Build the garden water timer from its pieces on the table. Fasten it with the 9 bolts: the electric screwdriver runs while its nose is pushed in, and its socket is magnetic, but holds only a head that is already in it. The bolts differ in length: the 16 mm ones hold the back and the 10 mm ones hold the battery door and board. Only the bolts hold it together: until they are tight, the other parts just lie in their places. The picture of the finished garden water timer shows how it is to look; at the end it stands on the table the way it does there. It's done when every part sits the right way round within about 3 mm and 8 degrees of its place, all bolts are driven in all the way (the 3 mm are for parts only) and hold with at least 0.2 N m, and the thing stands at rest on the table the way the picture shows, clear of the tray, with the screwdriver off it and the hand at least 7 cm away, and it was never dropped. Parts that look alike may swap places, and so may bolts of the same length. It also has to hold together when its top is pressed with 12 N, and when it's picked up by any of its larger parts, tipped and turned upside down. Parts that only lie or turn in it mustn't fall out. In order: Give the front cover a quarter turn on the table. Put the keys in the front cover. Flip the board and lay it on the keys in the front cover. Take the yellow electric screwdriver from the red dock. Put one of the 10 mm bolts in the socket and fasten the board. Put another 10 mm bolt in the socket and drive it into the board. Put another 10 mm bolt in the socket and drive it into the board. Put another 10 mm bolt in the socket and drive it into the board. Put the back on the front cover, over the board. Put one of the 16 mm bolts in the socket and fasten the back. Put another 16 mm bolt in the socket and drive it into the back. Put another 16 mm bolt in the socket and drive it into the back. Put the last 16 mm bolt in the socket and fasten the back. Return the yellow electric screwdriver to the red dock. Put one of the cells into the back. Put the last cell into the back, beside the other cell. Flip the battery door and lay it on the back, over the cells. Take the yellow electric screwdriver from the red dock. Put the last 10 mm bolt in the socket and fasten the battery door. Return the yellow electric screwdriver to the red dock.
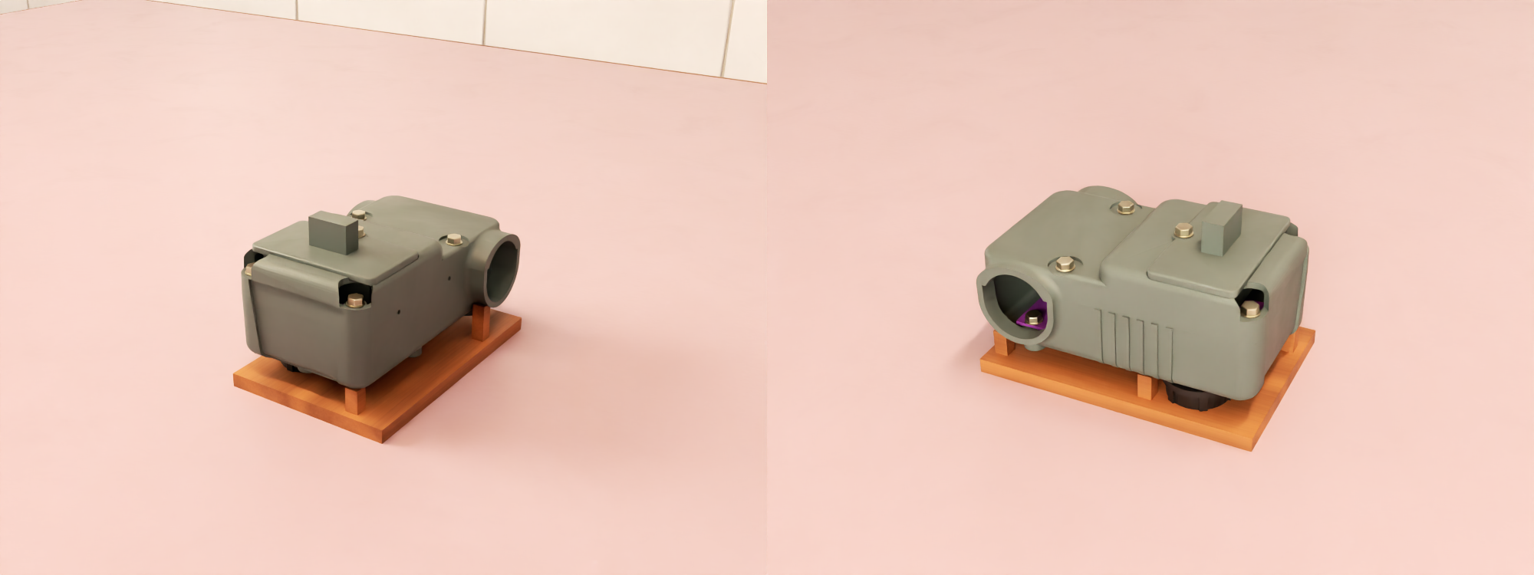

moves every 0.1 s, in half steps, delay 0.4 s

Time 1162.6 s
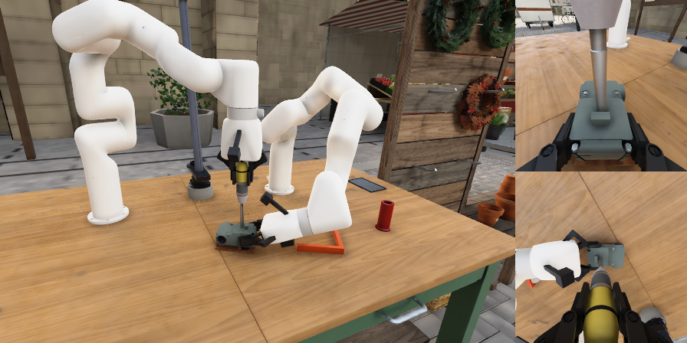C520 R492570424500600501401500515031e394483458 L495612425407534514515500599062e569513486

hold
hold
hold
hold
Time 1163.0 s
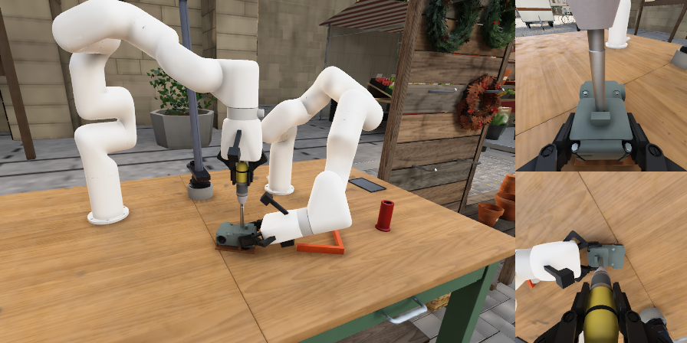C520 R492570424500600500401500516031e394483458 L495612425407534514515500599062e569513486

hold
hold
hold
hold
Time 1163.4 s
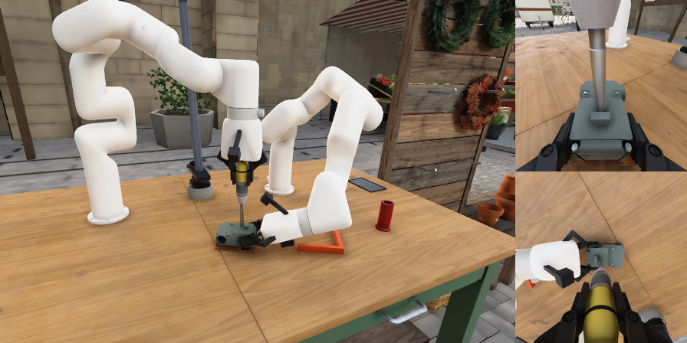C520 R492570424500600501401500515031e394483458 L495612425407534514515500599062e569513486

hold
hold
hold
hold
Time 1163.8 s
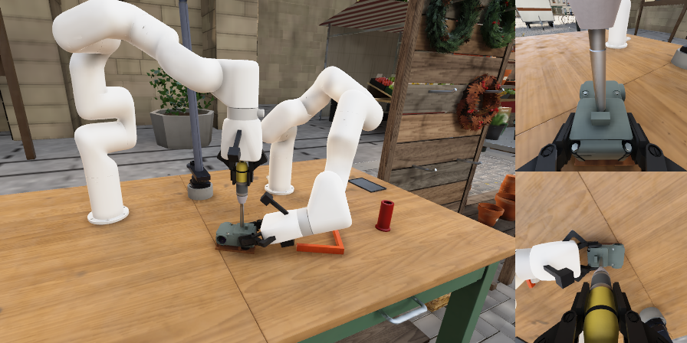C520 R492570424500600501401500515031e394483458 L495612425407534514515500599062e569513486

hold
R499508502
hold
R499510502
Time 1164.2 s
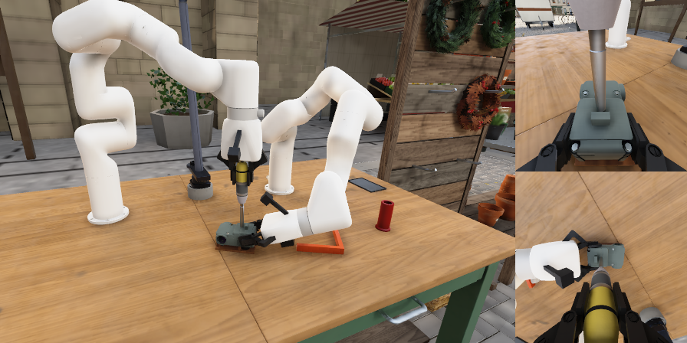C520 R492570424500600501401500515031e394483458 L495612425407534515516500599062e569513486

hold
R497510501
R497510501
R497510503
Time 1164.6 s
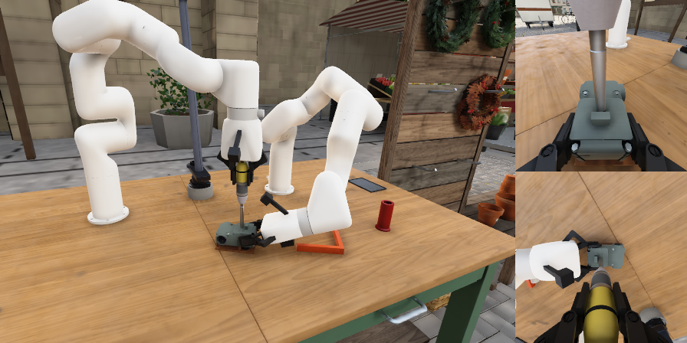C520 R492570424500600500401500516031e394483458 L495612425407534514516500599062e569513486

hold
hold
hold
hold
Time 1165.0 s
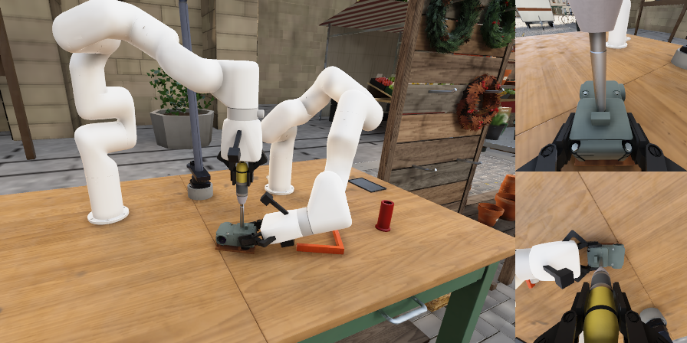C520 R492570424500600500401500515031e394483458 L495612425407534514516500599062e569513486

hold
hold
hold
hold
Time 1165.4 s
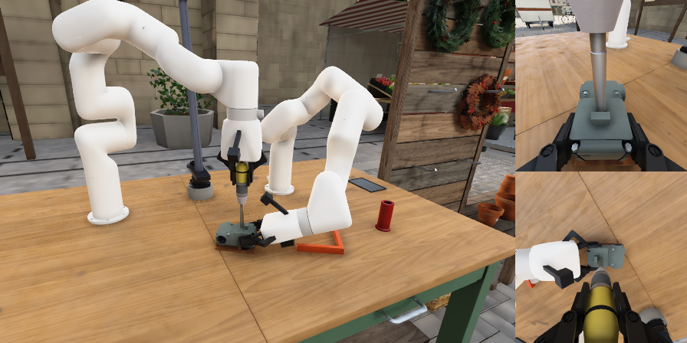C520 R492570424500600500401500516031e394483458 L495612425407534515516500599062e569513486

hold
hold
hold
hold
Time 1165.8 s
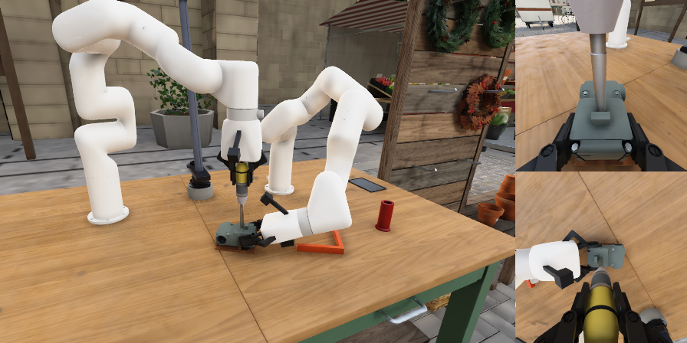C520 R492570424500600500401500516031e394483458 L495612425407534514515500599062e569513486

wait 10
R498510499
hold
hold
hold
hold
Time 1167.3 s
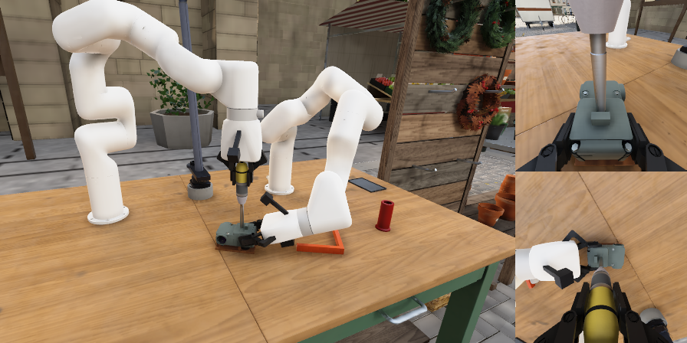C520 R492570424500600500401500516031e394483458 L495612425407534514515500599062e569513486

R497510501
hold
hold
hold
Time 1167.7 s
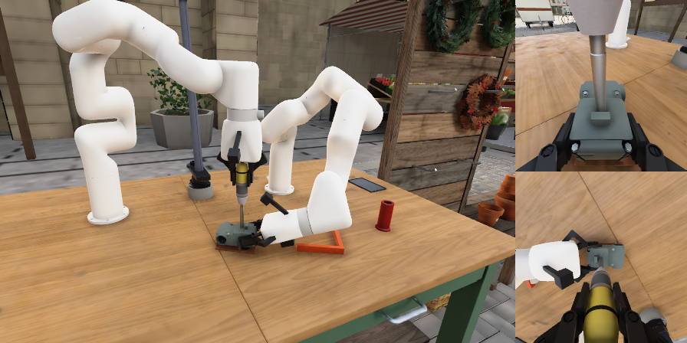C520 R492571424500600500401500515031e394483458 L495612425407534514515500599062e569513486

hold
hold
hold
hold
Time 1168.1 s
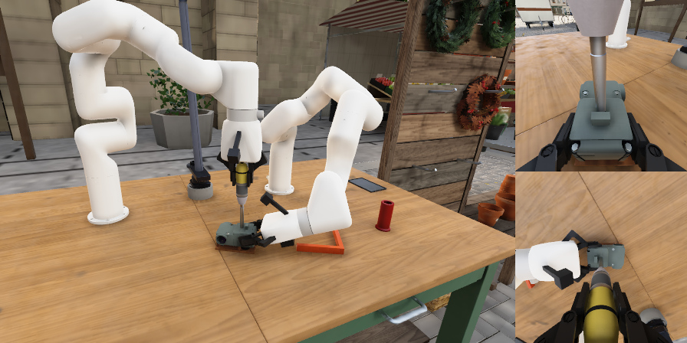C520 R492571424500600500401500515031e394483458 L495612425407534515516500599062e569513486

hold
hold
hold
hold
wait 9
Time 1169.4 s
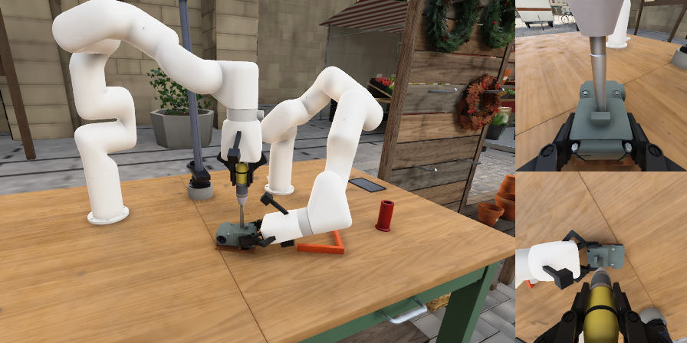C520 R492571424500600500401500515031e394483458 L495612425407534515516500599062e569513486

hold
hold
hold
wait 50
R499506502500496500500
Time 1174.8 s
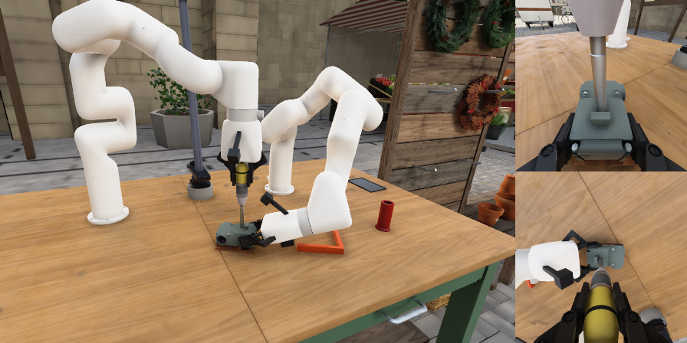C520 R492571424500600500401500515031e394483458 L495612425407534515516500599062e569513486

R499502502500492500500
R497496501
R497492503500496500500
R497486501
R500480500
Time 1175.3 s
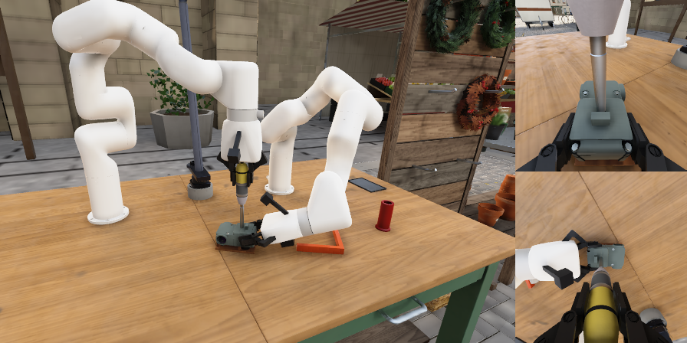C520 R492571424500600500401500515031e394483458 L495612425407534514516500599062e569513486

hold
L503500499500500500516
hold
hold
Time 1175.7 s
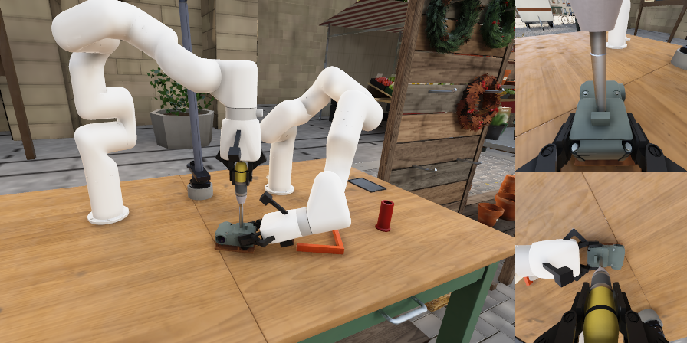C520 R492570425500600500401500511031e393483459 L495612425407534515516500599062e568513486

hold
L497500501
hold
hold
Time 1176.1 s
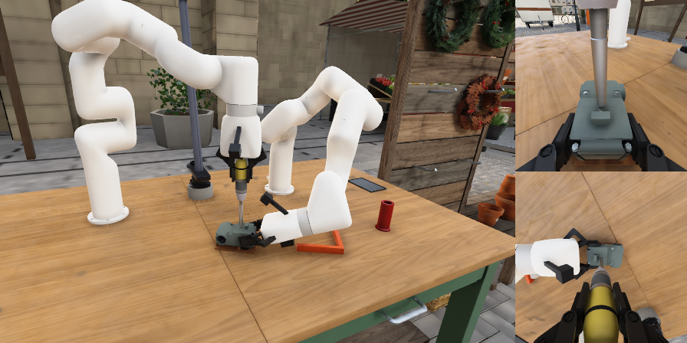C520 R492568425500600500401500511031e393483459 L495612425407534514515500599066e568513486

hold
R500494500
R500482500
R500464500500502500500 L504498500
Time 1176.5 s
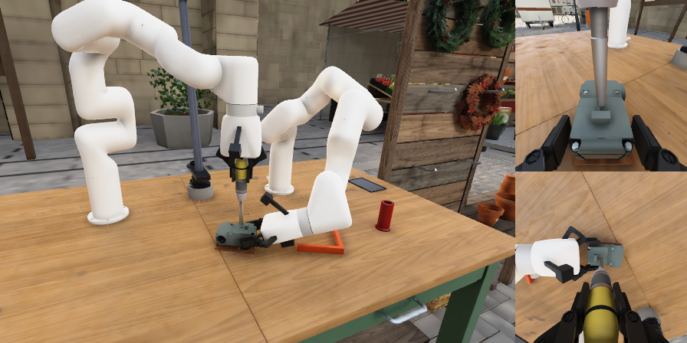C520 R492568425500600500401500511031e393483459 L495612425407534514515500599078e569513486

R497444501500512500500 L516496498
R497438501502526501500 L531492494
R509452499502552501500 L545486491
R520480500501574503500 L552480490
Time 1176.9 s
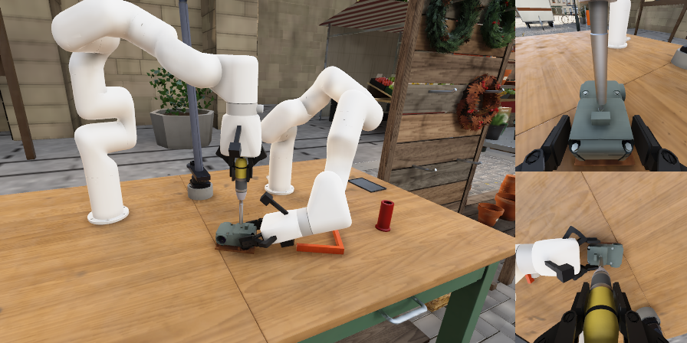C520 R492567425500600500401500511031e393483459 L495612425407534515516500599078e568513486

R526496500500586504500 L556474491499498502500
R529492497499586502500 L547462496500494504496
R528494496499580502500 L532440501501488509500
R524496495499574502500 L521418502499484513492
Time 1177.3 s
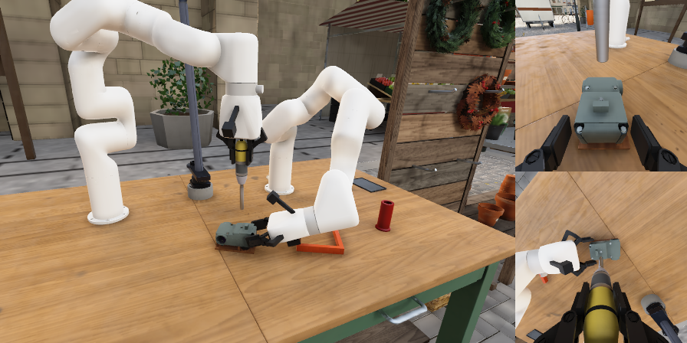C520 R492555425501600501405501531031e392482460 L500611424407534514516500599078e569512488

R519496497500558500500 L515404506498480514500
R513496499498536499500 L511398511499476517494
R506496501498518499500 L511396515500472522500
L513398516498472525494
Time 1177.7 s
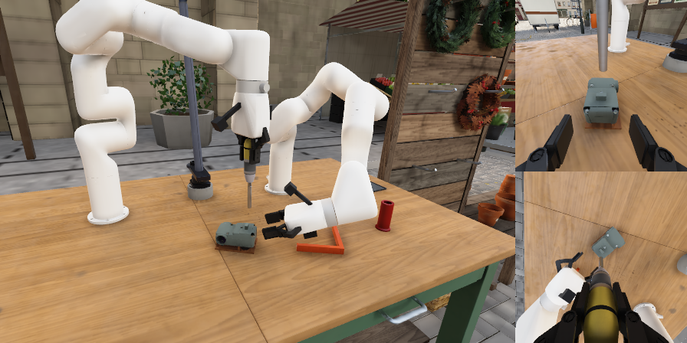C520 R498554424499600501441499581031e397484456 L510602423406531510511501599074e571508493

L512404518497470527500
L508418517498470525497
L505444513500476522500
L505466509499482517500
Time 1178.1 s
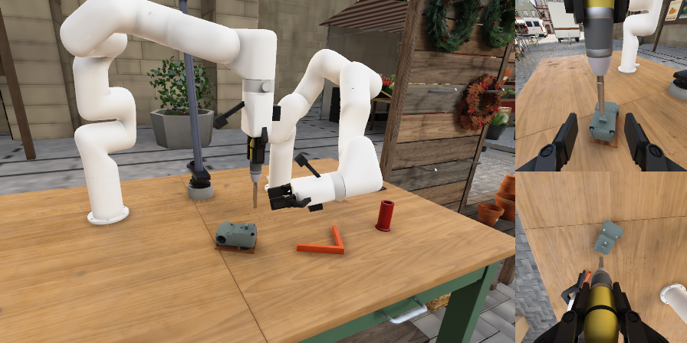C520 R501554424499600500468499595031e400485455 L513581425402520493493502600063e565495507

L502484505498490510500
L499494502
hold
hold
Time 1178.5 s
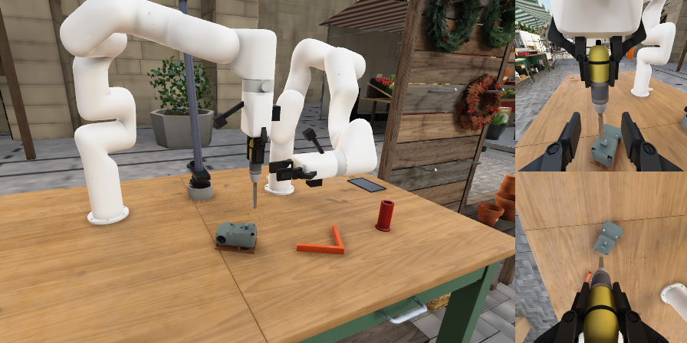C520 R501554424499600500468499595031e399485455 L515564429404505472472501596054e552486518

hold
hold
hold
hold
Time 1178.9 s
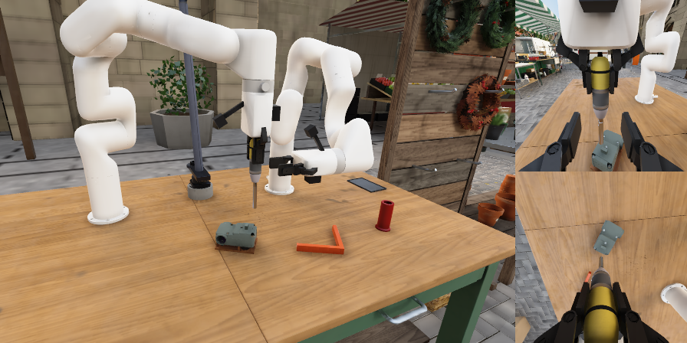C520 R501554424499600500468499595031e399485455 L516562429405501468468500595054e550485519

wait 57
L498500499500500500503
L487500495
L472500490502500501495
L457504488
L452506484
L448504484
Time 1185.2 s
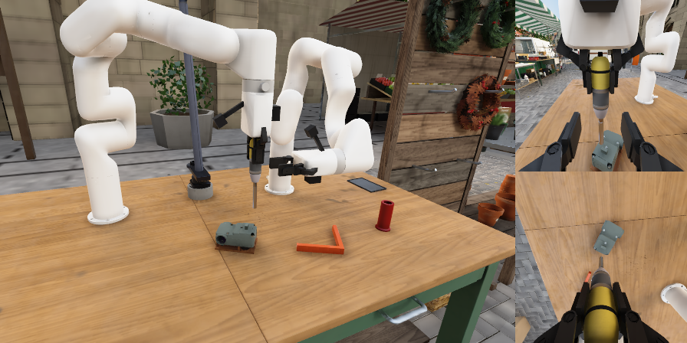C520 R501554424499600500468499595031e399485455 L516562429405500468468500595055e550485519

L452502484
L470502489
L480500491
hold
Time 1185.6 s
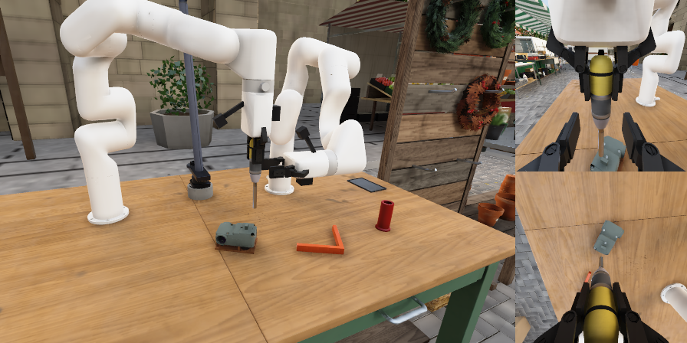C520 R501554424499600500468499595031e399485455 L508563426405500468468499595057e549485517

hold
L502500501501500498460
L500500500501500498460
L500500500500500500460
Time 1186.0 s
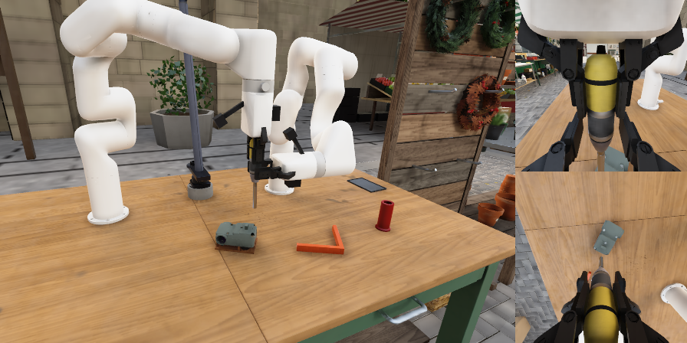C520 R501554424499600500468499595031e399485455 L500563424405500468468499595050e548485516

L500500500500500500464
hold
hold
hold
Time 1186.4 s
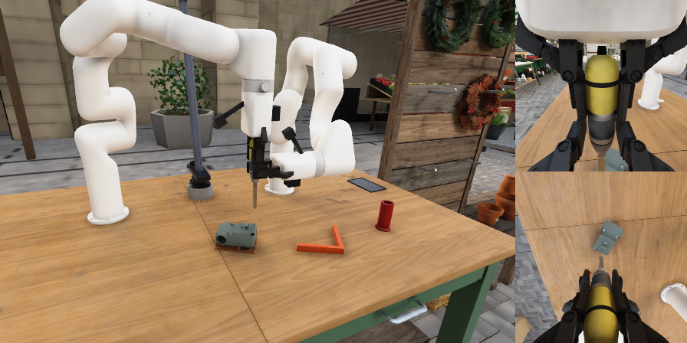C520 R501554424499600500468499595031e399485455 L500563424405501468468499595035e547485516

hold
hold
hold
hold
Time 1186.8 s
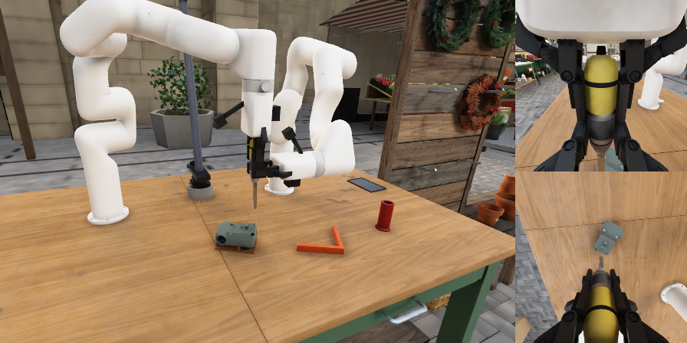C520 R501554424499600500468500595031e399485455 L500563424405501468468499595031e547485516

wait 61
R501498503500500500523
hold
hold
hold
hold
hold
R499502497
R499502497502500501500
R499502497
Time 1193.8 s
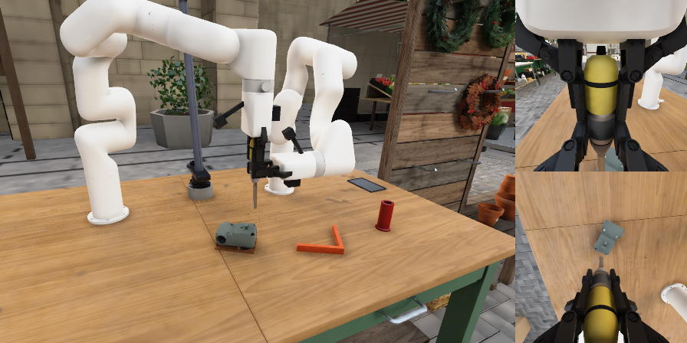C520 R501554424499600500468500595034e399485455 L500563424405501468468499595031e547485516

hold
hold
hold
L500500500
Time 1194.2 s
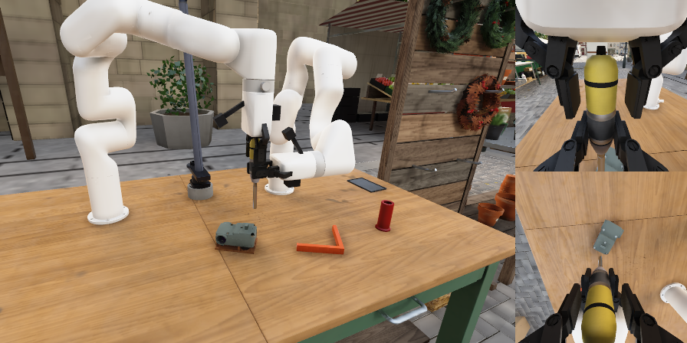C520 R501554424499600501468499595054e400485455 L500563424405501468468499595031e547485516

hold
R500492500
R498476499
R500452500
R502430501
R501416498
R495414491
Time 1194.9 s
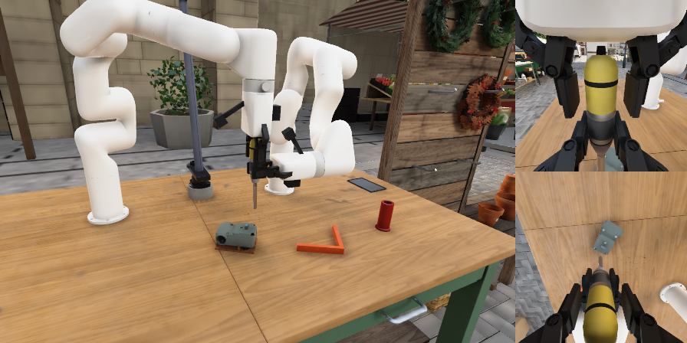C520 R501553424499600501468499595054e400485454 L500563424405501468468499595031e548485516

R480426474
R457450447
R439470424 L506498501505500498500
R425480416 L518494499517498490500
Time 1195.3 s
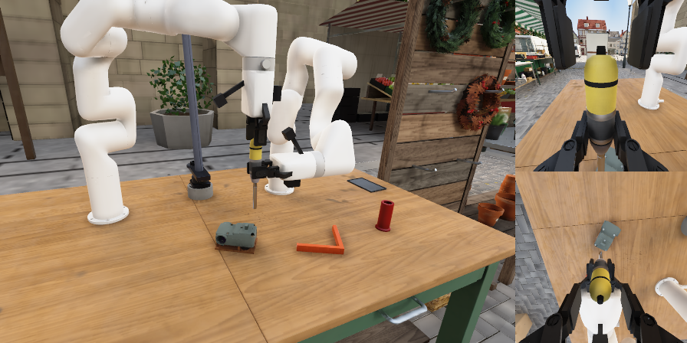C520 R501540424499600500468499595054e400485455 L500563424405501468468499595031e548485516

R422486423 L536490496534496482500
R416488425 L556490496554494471500
R414498431 L574490494568488463500
R414504437 L583484494571480461500
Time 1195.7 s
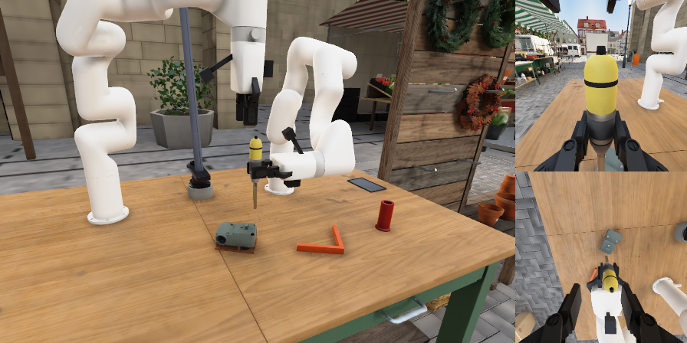C520 R493528414499600500468499595054e398485454 L501563424405502468468498595031e547485516

R411512438 L587482494573472457500
R413518444 L585484495569466455500
R417520450 L583484489565462454500e462506497
R416518453 L594480483560456451500
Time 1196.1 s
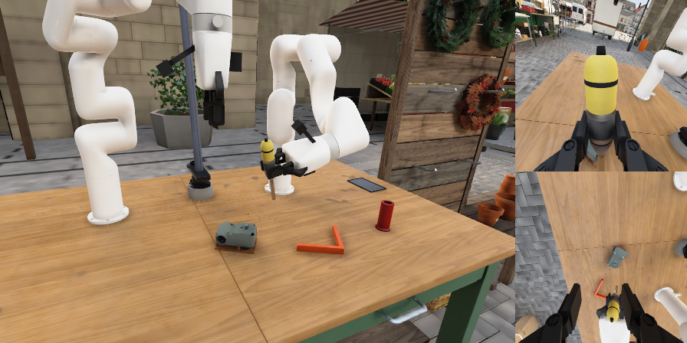C520 R476526398499600501468499595054e391483456 L512562423410531470460471587031e529482521

R427518467 L601480478553454451500
R446510479 L610484475544452453500
R465506490 L611486473536454457500
R486502496 L608486470526458459500
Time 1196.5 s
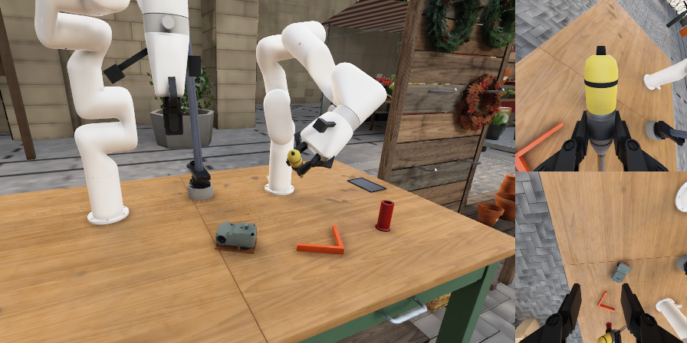C520 R458529385499600501468499595054e384481460 L530558422433571477430451552031e518482523

L610486462520460458500
L612492456515462461500
R500498500 L616502458512462462500
L611508464510462461500
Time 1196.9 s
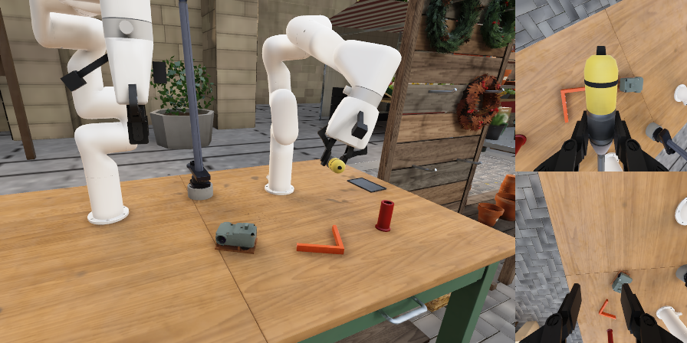C520 R445532380499600501468499595054e381481463 L552556418466593489406467508031e527482520

L608510472507460457500
L610512481505456452500
L607516498501452446500
L595516516493448439500
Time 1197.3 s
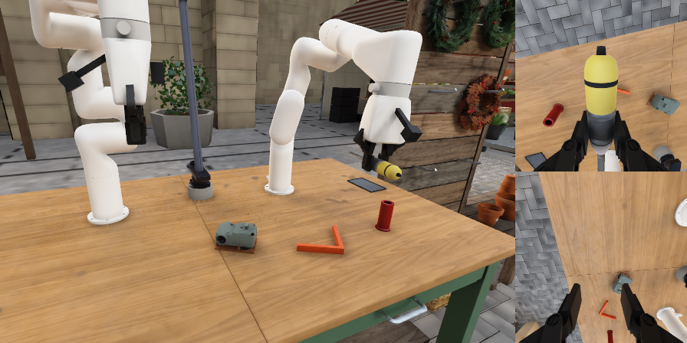C520 R445532380499600501468499595054e381481463 L579554409499600497404499473031e554488513

L576514536486448431500
L555514556480452429500
L536518574474454428500
L521516585470460428500
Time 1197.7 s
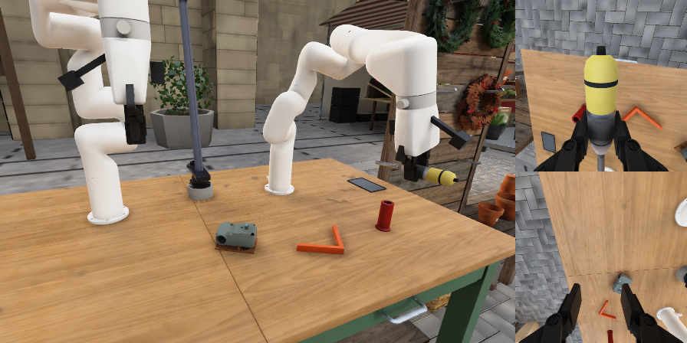C520 R445532380499600501468499595054e381481463 L599557407529596506420527446031e556491507

L507512592466466427500
L496510601462470425500
L490508605459476428500
L485510607459482428500
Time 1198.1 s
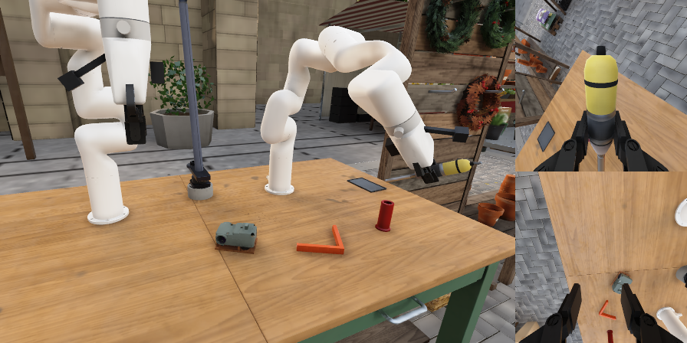C520 R445532380499600501468499595054e381481463 L613560419569572513467547418031e547486510

L481516590464488437500
L483534567474494454500e540516463
L487552542485498470500
L494566519
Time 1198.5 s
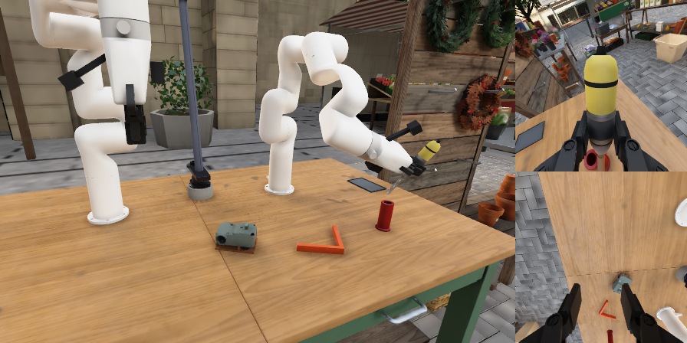C520 R445532380499600501468499595054e381481463 L613562440593532518509527404031e537483516

L495578507500500496500
L499578502
L498574499
L500560500
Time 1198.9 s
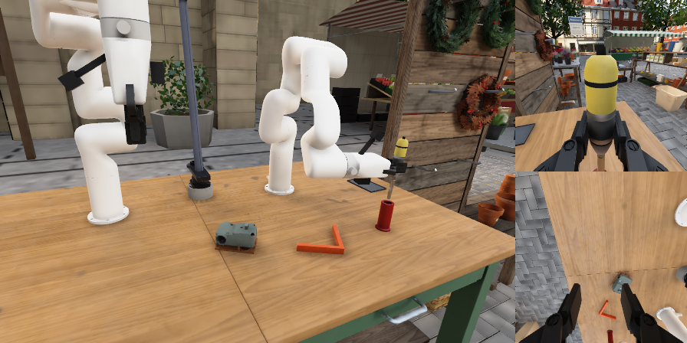C520 R445532380499600501468499595054e381481463 L610568454598502519519501402031e542485510

L498544499
L500526500
L500514500
L500508500
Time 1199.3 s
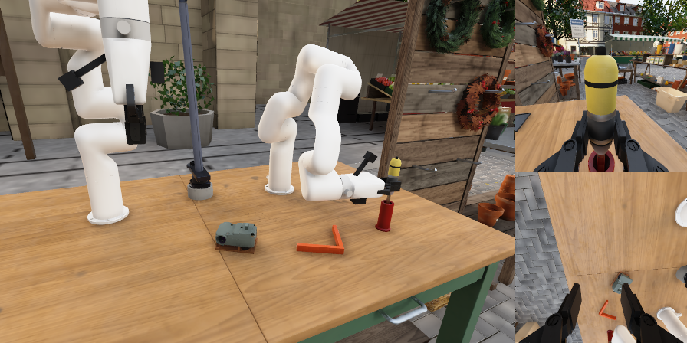C520 R445532380499600501468499595054e381481463 L610585455598500520520500402031e554494498

L498508499
hold
hold
hold
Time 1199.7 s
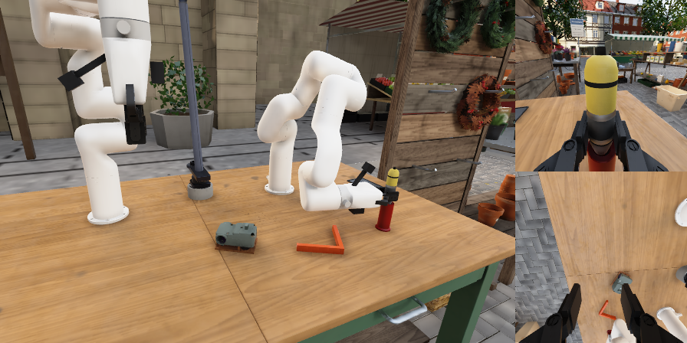C520 R445532380499600501468499595054e381481463 L610591455598500519519500402031e557499493

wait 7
L500500500500500500523
hold
hold
hold
hold
hold
hold
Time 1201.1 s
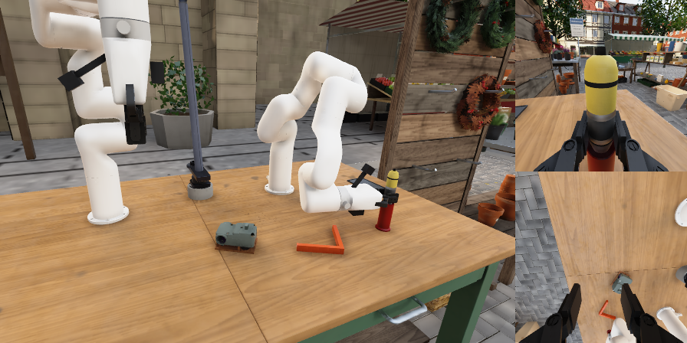C520 R445532380499600501468499595054e381481463 L610593455598500519519500402031e558500492

hold
hold
hold
hold
